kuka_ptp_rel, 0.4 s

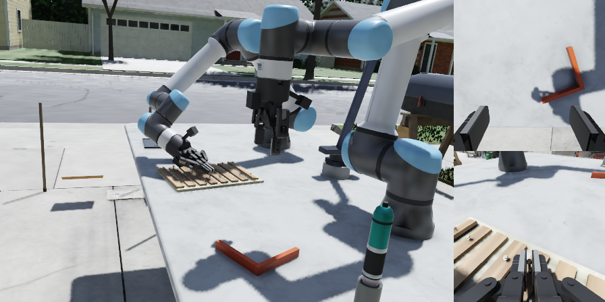R joints 12 42 90 83 35 36, 511 20 49, -60 70 -38, 76 65 -2, 6. L joints -16 -11 117 107 90 -15, 480 399 230, 0 0 -100, -1 100 0, 85. Camera 846 1185 443, -31 -91 -26, -95 31 7

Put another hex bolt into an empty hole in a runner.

R: PTP_REL {A1 -0.02, A2 0.40, A3 0.00, A4 0.37, A5 0.02, A6 -0.03}
R: GRIP(0.2)
L: GRIP(85.4)
